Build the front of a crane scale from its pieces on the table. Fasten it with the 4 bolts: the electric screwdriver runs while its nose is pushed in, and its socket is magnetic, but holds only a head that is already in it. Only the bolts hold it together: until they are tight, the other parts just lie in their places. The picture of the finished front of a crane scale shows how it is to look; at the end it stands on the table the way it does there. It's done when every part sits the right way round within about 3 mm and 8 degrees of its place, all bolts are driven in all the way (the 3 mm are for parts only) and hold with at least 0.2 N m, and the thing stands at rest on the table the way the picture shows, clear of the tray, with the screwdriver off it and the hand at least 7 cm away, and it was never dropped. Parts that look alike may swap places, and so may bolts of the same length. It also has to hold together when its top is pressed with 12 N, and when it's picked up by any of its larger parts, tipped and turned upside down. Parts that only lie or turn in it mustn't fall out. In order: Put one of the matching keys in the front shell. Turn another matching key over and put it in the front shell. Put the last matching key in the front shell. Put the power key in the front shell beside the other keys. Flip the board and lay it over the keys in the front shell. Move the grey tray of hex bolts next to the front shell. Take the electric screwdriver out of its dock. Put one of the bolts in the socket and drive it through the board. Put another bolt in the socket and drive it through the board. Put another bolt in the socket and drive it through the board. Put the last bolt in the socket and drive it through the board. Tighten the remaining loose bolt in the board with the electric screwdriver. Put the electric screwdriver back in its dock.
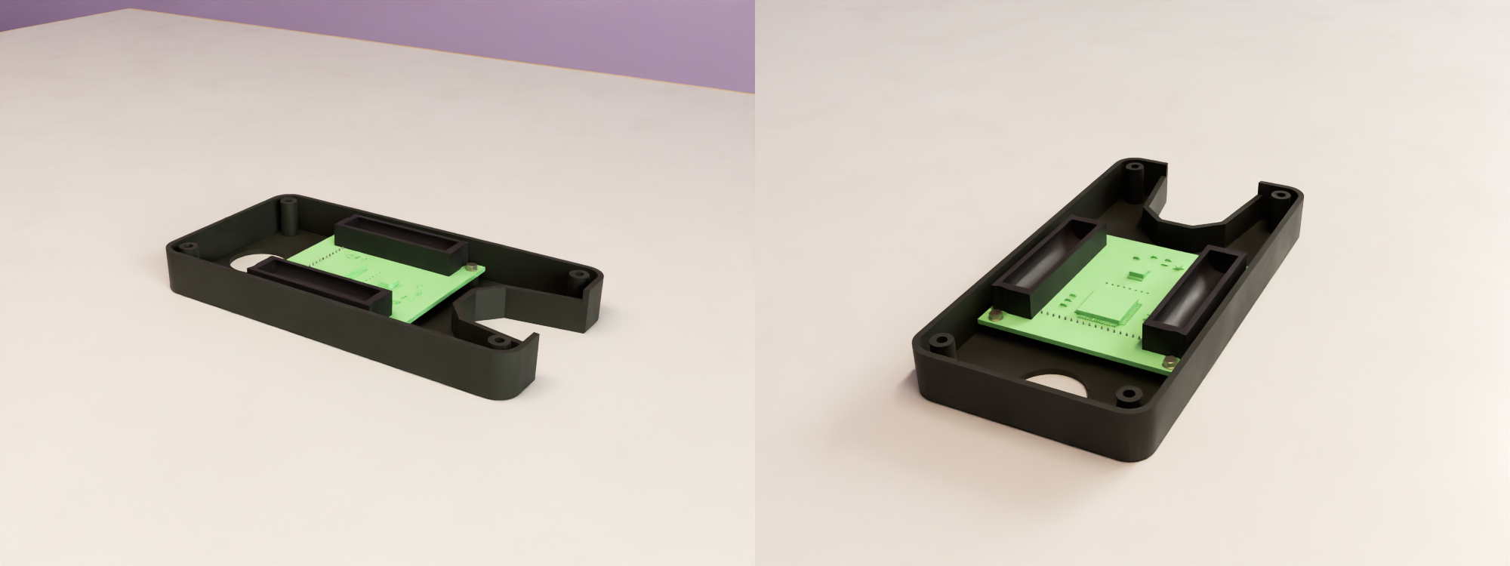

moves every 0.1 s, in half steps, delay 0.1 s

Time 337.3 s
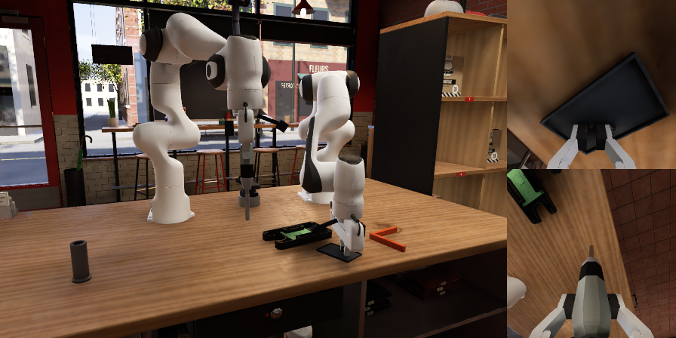C511 R494536467501600500502500400034e429454564 L569615494500600500497500600012e572486580

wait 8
L500498500
L500490500
L501480498
L507470499
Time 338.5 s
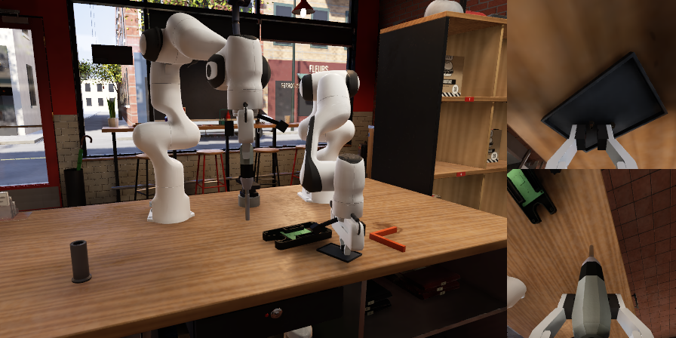C511 R494536467501600500502500400034e429454564 L569613494500600500497500600012e572486581

L513466501501500498503
L523470501
L528482501500500496500
L530492502500500496495
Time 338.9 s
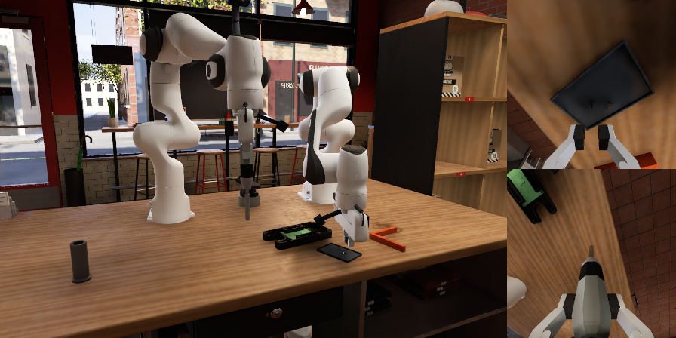C511 R494536467501600500502500400034e429454564 L572607494501600500497500600015e573482583

L519496502
L515498500501500498500
L511498500
L506500501
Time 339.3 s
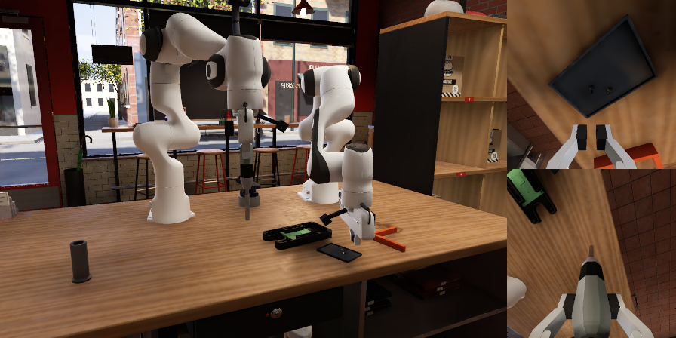C511 R494536467501600500502500400034e429454564 L577606494503600500497500600010e574481584

hold
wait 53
L497502501
L491504501
L485510500500498500500
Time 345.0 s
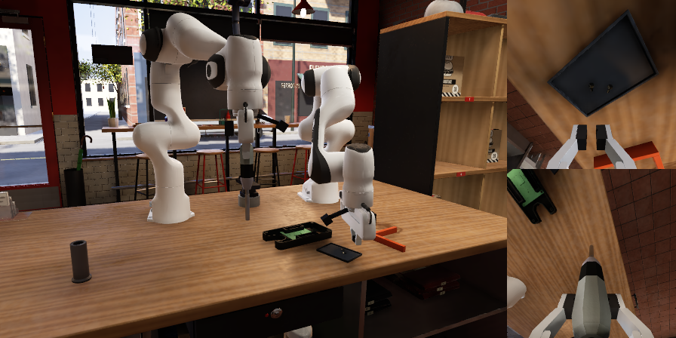C511 R494536467501600500502500400034e429454564 L577606494503600500497500600010e574481584

L480514500
L478518499500498500500
L478520499498498499500
L483520499
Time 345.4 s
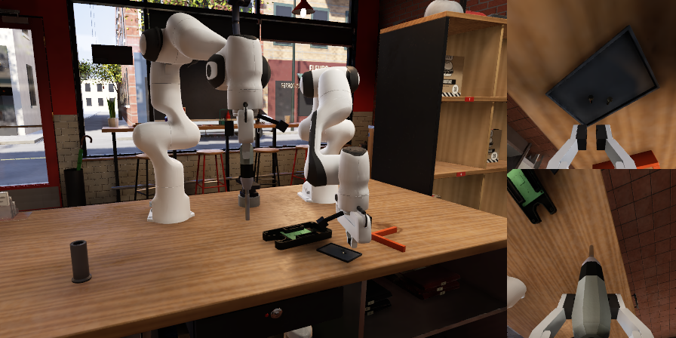C511 R494536467501600500502500400034e429454564 L573609494503600500495500600010e572483583

L491518501
L498514499
L498510499500500500500
L500506500
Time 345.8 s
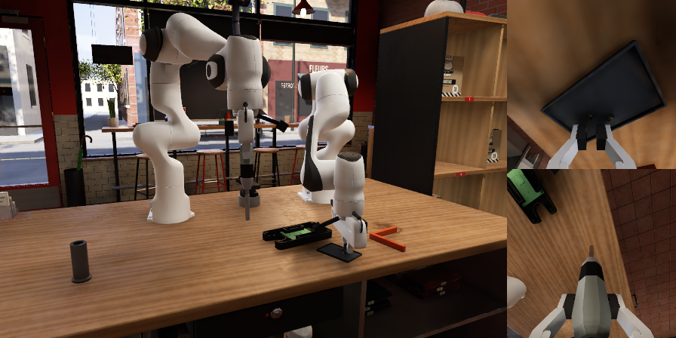C511 R494536467501600500502500400034e429454564 L571613494503600500495500600010e571485581

L500508500
L500506500
L500506500
hold
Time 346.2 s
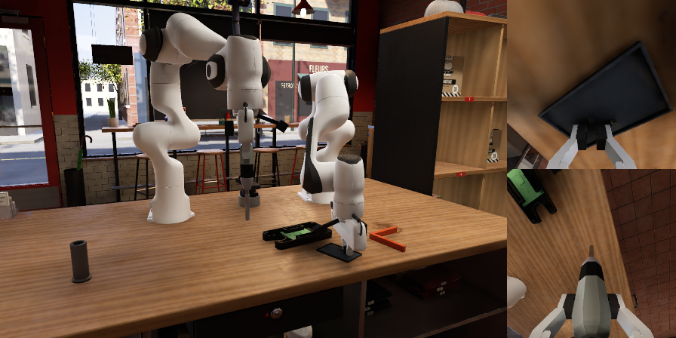C511 R494536467501600500502500400034e429454564 L571615494503600500495500600010e571486581

hold
L500500500
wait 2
L500500500500500500496e488502502
hold
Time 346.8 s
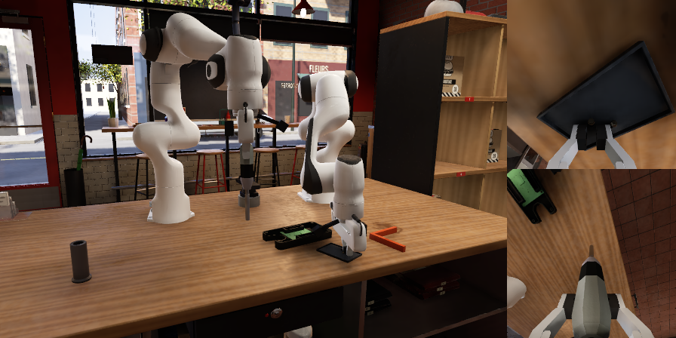C511 R494536467501600500502500400034e429454564 L571615494503600500495500600010e571486580

hold
hold
L500500500
hold
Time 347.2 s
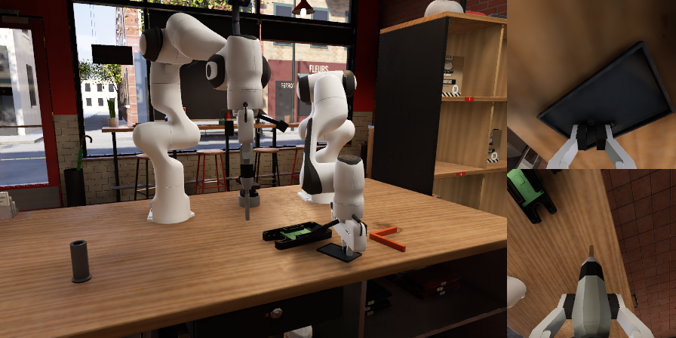C511 R494536467501600500502500400034e429454564 L571615494503600500495500600010e569486581

hold
L500500500500500500497
hold
hold
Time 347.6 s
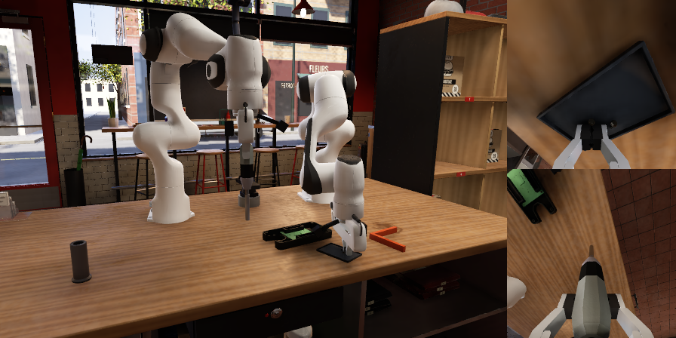C511 R494536467501600500502500400034e429454564 L571615494503600500495500600002e569486581

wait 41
R504498502500502500500 L500498500
R512496507500508500500 L502486501
R525496513500516500500 L502472501
R539494521500524500500 L498456499501500503500
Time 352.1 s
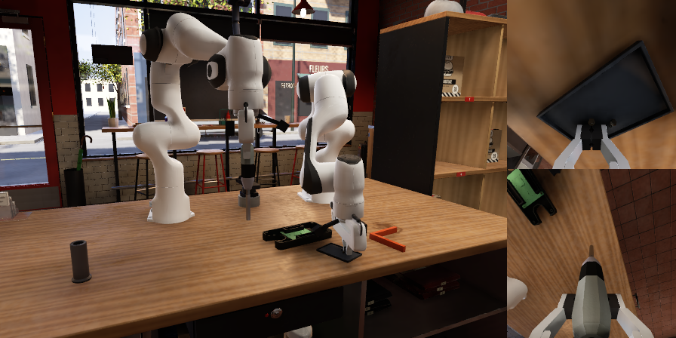C511 R495536468501600500499500400034e429454564 L571614494503600500495500600002e569486581

R552496527500532500500 L491446501502500512500
R567496537500544500500 L480440502500500535500
R578498546500554500500 L471446507499502558500
R585496551500556500500 L466460507499502574500
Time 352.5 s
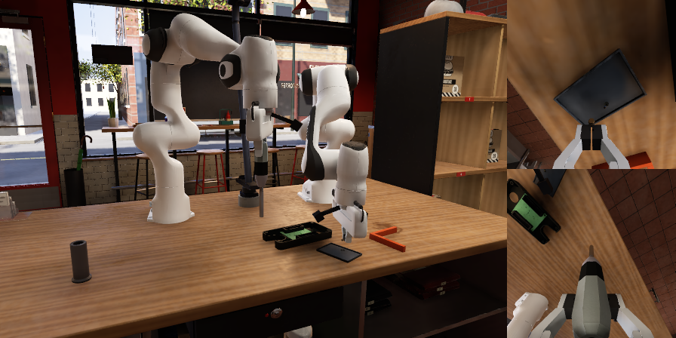C511 R506535473501600499474500403034e432454564 L569603494493600500495500600002e574479585

R587494550500556500500 L461470505498502580500
R590494549503558499500 L461478505500502581500
R592494550501558498500 L461476505498502580500
R588496549500556500500 L463478504497500577500
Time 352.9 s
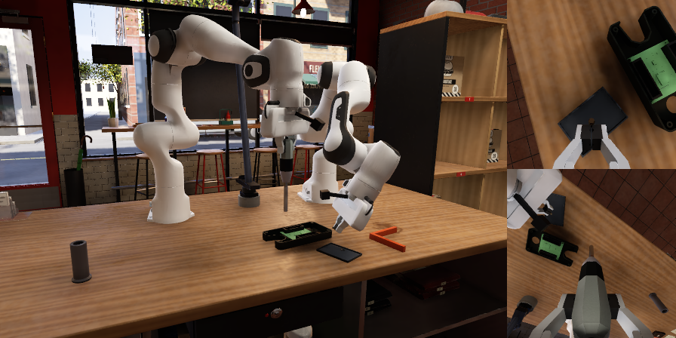C511 R524535484501600499436500423034e437455563 L561597496443583499497499600002e591478586

R585500545500552500500 L468478504497500573500
R572508535501542498500 L474482504498500560500
R556516526501528498500 L481486503498500545500
R539520517501514498500 L486490503499500532500
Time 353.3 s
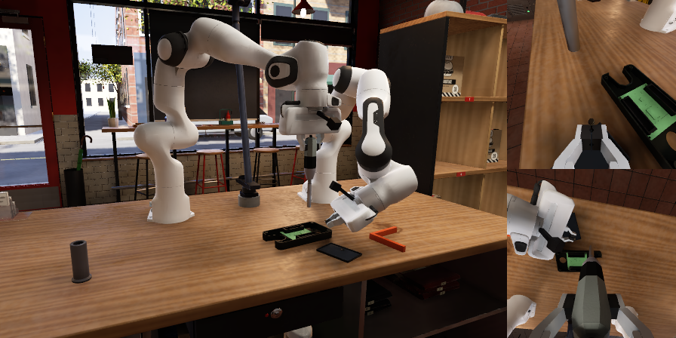C511 R541535493500600499412499453034e444458560 L554592496411546498498500600002e604485582

R526520511500506500500 L492494503501500524500
R517516507 L495496502499500517500
R512512507 L496496500500500511500
R507510503 L496498500499500506500
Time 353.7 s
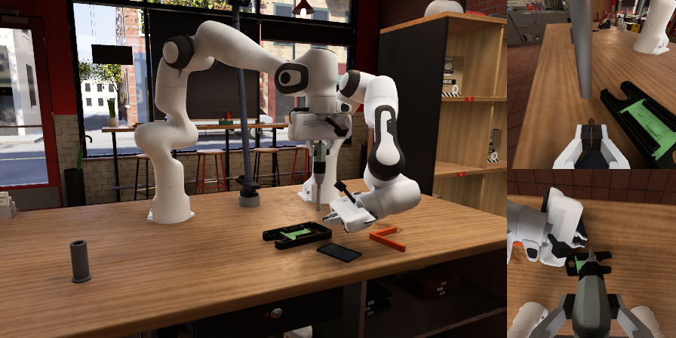C511 R548540496500600499409500459034e448461557 L552590497404529498498501600002e609489581

R506506502
hold
hold
hold
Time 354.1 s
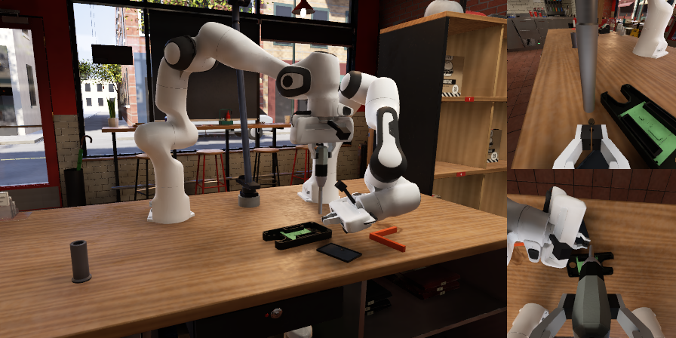C511 R549541497500600499409500459034e449461557 L551590497404527498498501600002e610490581

hold
hold
hold
hold
R500498500500502500500
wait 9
R506500502
R511502505
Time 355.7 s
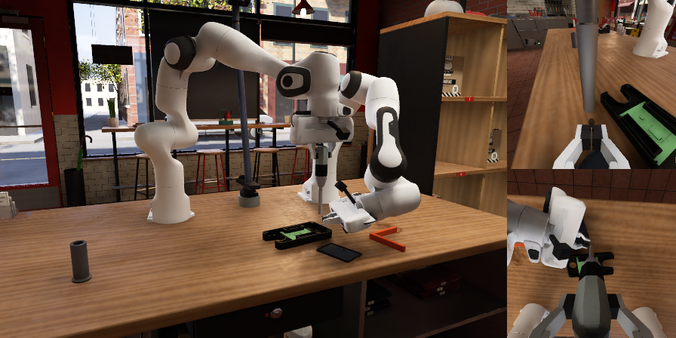C511 R549541497500600499408500460034e448461557 L551590497404527498498501600002e610490581

R511504505
R508504501
R504504500
R502504501
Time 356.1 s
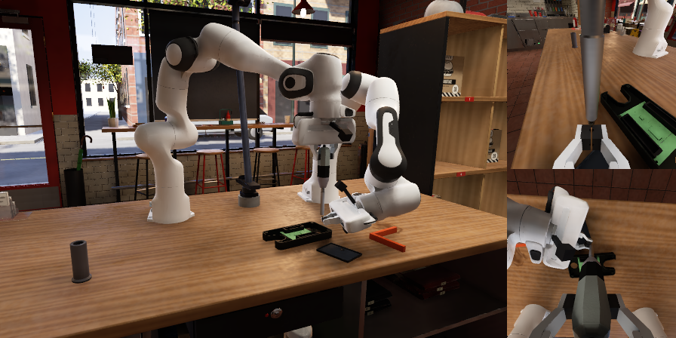C511 R551543497500600499408499460034e450462556 L551590497404527498498501600002e610490581

R500504500
R500504500
hold
hold
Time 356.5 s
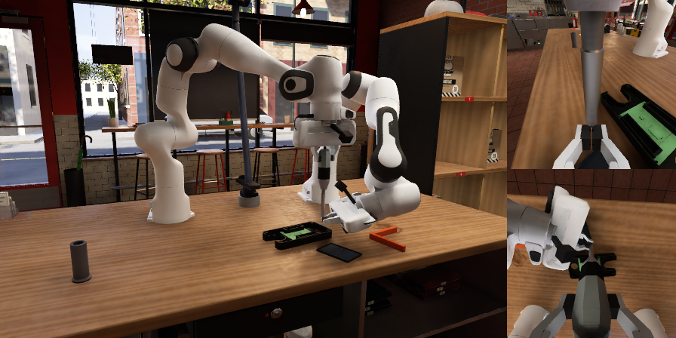C511 R551544497500600499408500460034e450462556 L552590497404527498498501600002e610490581

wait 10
R500500500500496500500
R500500500500488500500
R500502500500476500500
R500502500500460500500
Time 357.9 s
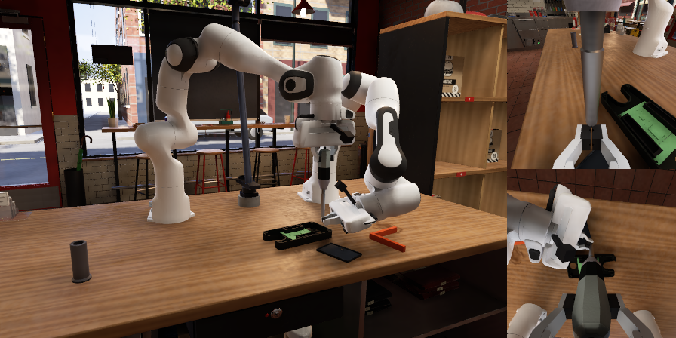C511 R551544497500600499411500454034e450462556 L551590497404527498498501600002e610490581

R498500499500450500500
R498500499500444500500
R498500499500442500500
R500500500500442500500
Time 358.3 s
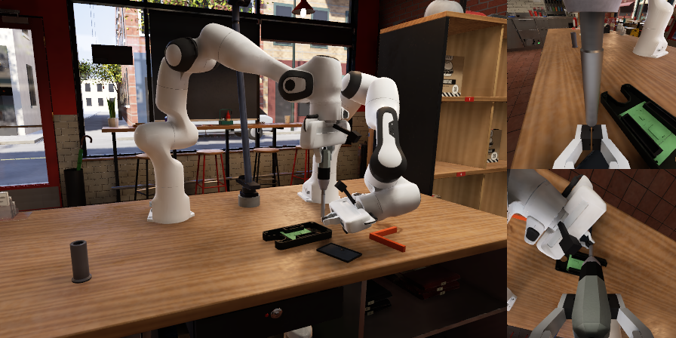C511 R551544497501600499435500424034e450462555 L551590497404527498498501600002e610490581

R500500500500444500500
R500498500500444500500
R500498500500444500500
R499498497500444500500
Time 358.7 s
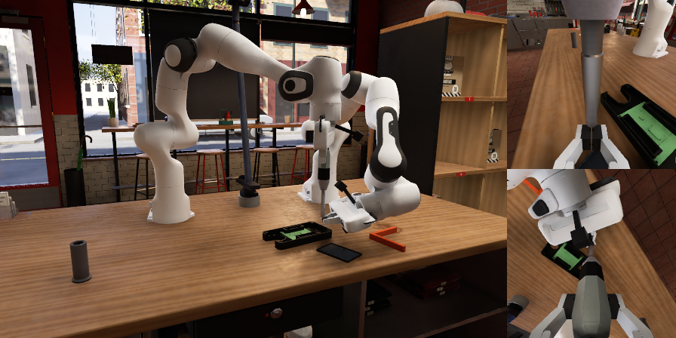C511 R551544497501600499473499404034e449462554 L551590497404527498498501600002e610490581

R501498498500454500500
R500500500
R500500500500500500500
R500500500500512500500
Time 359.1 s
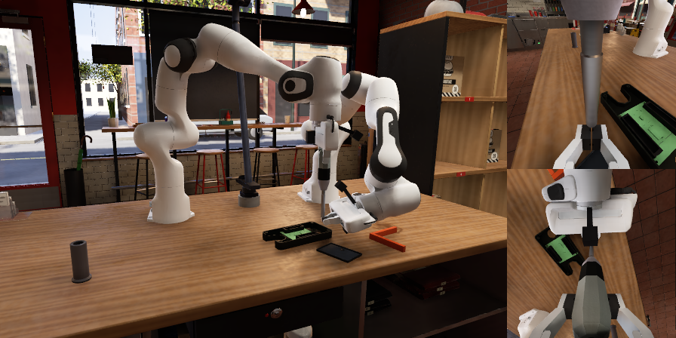C511 R551544497501600499498499400034e449463554 L551590497404527498498501600001e610490581

R500500500502514501500
R500498500500514500500
R500498500500512500500
hold
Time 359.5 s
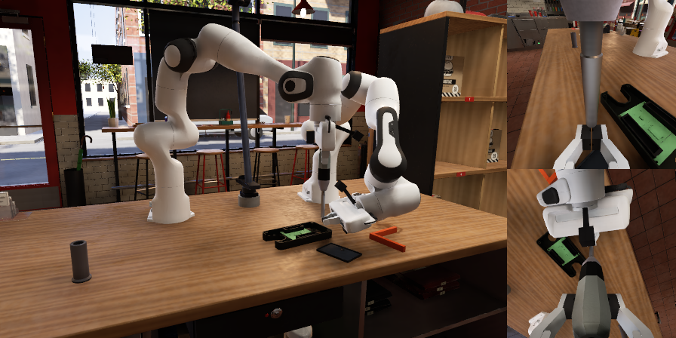C511 R551545497501600499488499401034e449463554 L551590497404527498498501600001e610490581

R500500500500502500500
hold
hold
R500498500
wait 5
